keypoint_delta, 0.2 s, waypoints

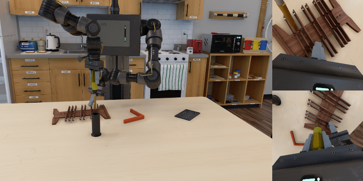R -225 300 1247, 0 100 1, -76 0 65, 29. L -267 462 1316, -34 77 -55, -85 0 53, 0. Base. Camera 503, 1 27 96, 100 -2 0

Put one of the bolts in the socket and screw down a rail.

R497504500479500516523501478 L502501501493498502501498497 B500500500
